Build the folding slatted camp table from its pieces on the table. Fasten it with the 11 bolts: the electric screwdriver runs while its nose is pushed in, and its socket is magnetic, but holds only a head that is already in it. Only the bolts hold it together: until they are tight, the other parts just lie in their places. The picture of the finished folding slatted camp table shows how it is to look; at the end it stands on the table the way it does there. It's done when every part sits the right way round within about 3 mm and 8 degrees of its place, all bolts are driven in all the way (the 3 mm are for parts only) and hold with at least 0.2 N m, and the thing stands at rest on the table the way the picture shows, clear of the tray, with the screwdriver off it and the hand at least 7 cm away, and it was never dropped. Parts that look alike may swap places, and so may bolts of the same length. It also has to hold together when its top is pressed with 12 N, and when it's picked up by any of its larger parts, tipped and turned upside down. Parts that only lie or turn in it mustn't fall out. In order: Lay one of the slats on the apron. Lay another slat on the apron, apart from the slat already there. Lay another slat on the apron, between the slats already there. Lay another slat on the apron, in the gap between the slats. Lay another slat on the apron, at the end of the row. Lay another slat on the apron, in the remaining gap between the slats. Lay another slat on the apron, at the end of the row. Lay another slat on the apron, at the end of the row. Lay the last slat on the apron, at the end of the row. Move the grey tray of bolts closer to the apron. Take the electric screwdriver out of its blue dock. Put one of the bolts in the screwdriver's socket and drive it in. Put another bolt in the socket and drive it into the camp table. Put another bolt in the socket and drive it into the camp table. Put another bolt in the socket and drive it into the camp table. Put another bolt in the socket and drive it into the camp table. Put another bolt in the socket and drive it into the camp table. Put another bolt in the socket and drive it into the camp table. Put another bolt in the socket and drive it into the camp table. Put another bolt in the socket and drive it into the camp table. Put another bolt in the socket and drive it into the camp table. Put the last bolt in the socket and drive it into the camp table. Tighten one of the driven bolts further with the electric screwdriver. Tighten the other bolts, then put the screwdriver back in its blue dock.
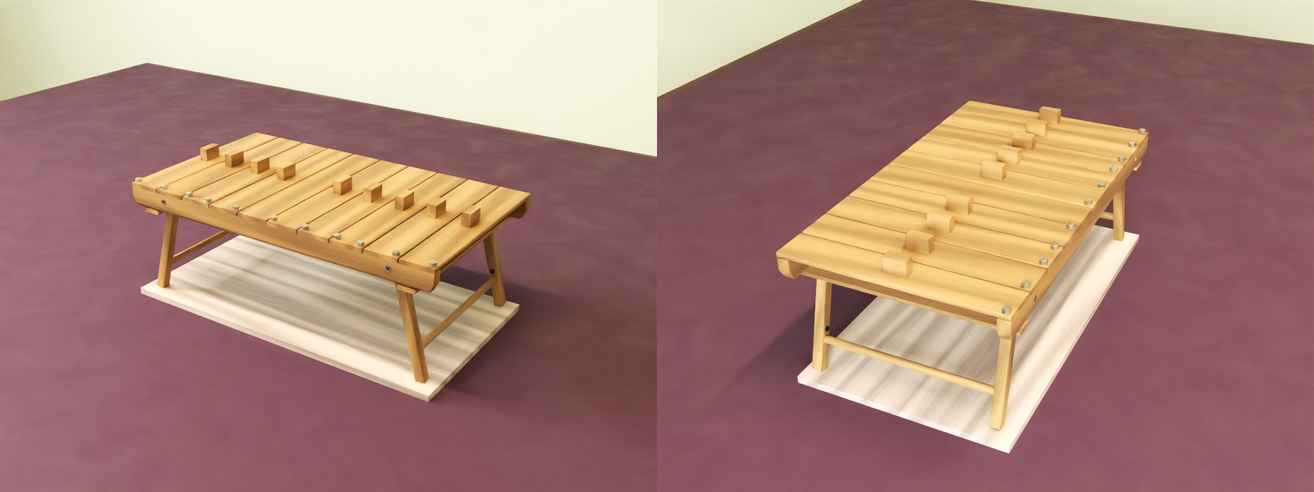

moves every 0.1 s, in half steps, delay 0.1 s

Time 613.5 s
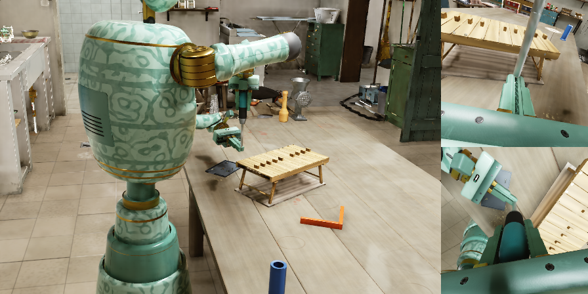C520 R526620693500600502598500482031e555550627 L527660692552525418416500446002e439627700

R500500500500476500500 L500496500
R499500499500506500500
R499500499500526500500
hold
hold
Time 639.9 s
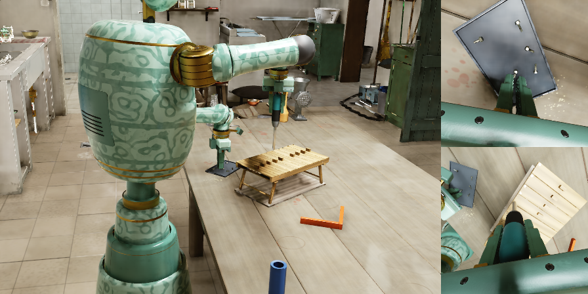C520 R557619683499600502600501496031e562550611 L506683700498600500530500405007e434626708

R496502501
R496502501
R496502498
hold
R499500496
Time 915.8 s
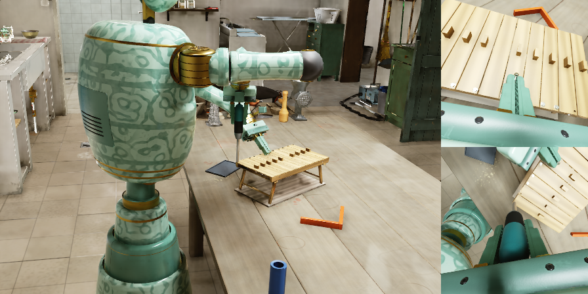C520 R521621653500600502600500496031e566559596 L551655669551565444426500432002e458594724

hold
hold
hold
hold
hold
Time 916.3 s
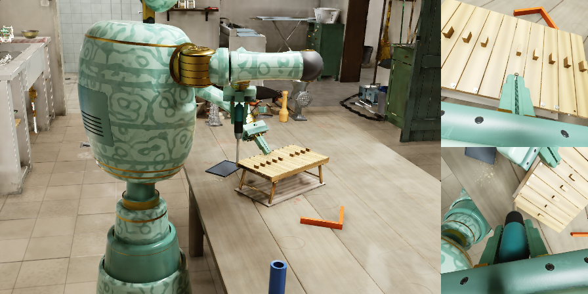C520 R521621653500600502600500496031e566559596 L551655669551565444426500432002e458594724

hold
hold
hold
hold
hold
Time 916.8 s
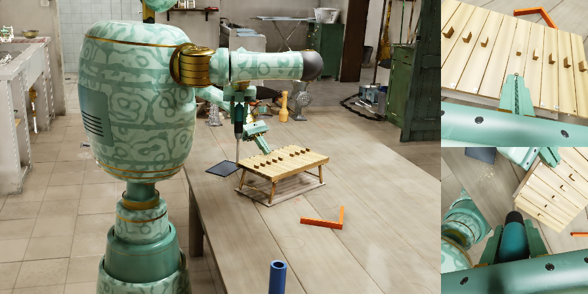C520 R521621653500600502600500496031e566559596 L551655669551565444426500432002e458594724

hold
hold
hold
hold
hold
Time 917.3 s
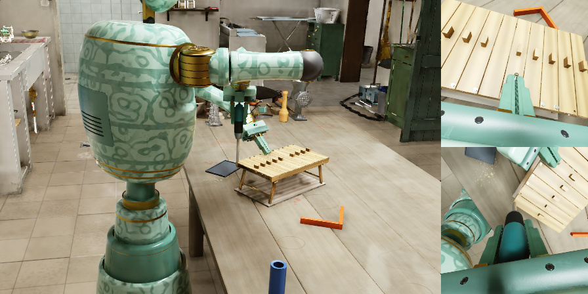C520 R521621653500600502600500496031e566559596 L551655669551565444426500432002e458594724

hold
hold
hold
hold
hold
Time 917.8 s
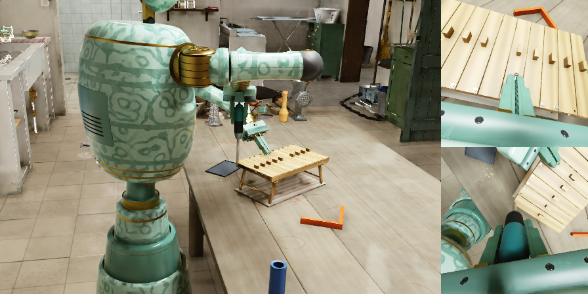C520 R521621653500600502600500496031e566559596 L551655669551565444426500432002e458594724

hold
hold
hold
hold
R499502499
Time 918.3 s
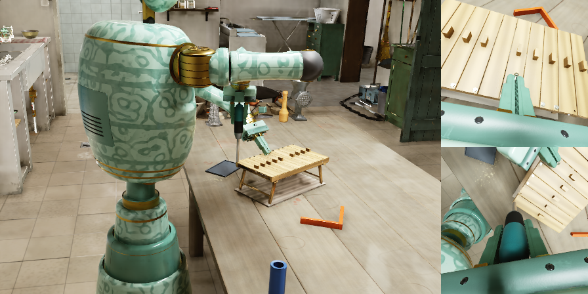C520 R521621653500600502600500496031e566559596 L551655669551565444426500432002e458594724

R499496499
R501490499
R501484499
R503474500
R501468501 L499500499
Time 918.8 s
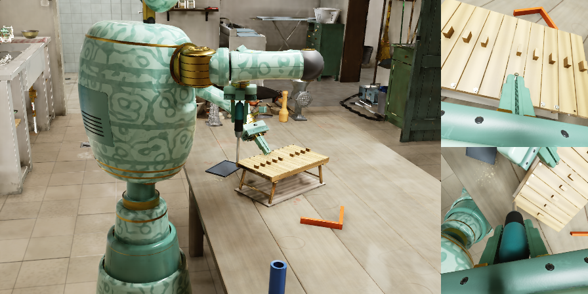C520 R521618652500600502600500496031e566557595 L551655669551565444426500432002e458594724

R501472507500502500500 L497496500
R502474523500510500500 L491490508499500499500
R504474543500518500500 L480484519494502497500
R508478567500526500500 L461484537486506491500
R511484585500534500500 L446488553478510485500
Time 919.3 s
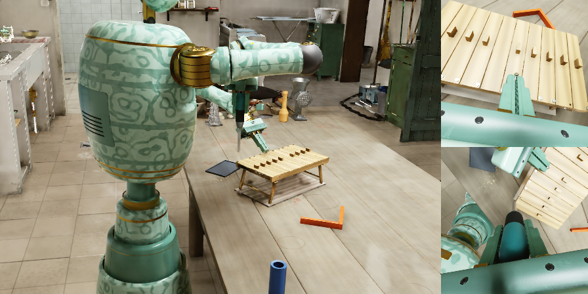C520 R522612659500600501599501486031e566554599 L548653672552563442426500433002e456594727

R512492598501540499500 L437496562470514479500
R512500601501542499500 L433502563461516473500
R511508591501538499500 L440518559460514472500
R510514581501534499500 L447534552464514473500
R507516557501524499500 L462536536472510479500
